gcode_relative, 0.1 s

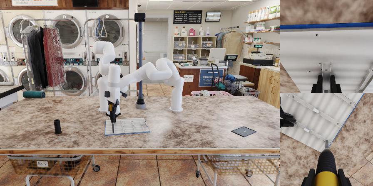R 528 -191 189, 6 -9 -99, 78 63 -1, 36. L 381 -209 37, 40 5 -91, -12 99 0, 11. Camera 1715 -6 627, -96 0 -27, 0 100 0

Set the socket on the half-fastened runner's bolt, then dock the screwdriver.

T1 G91 G1 X0.0 Y0.0 Z0.0 A0.0 B0.0 C0.0 S1.1
T2 G91 G1 X0.3 Y-1.0 Z-0.7 A0.0 B0.0 C0.0 S0.0
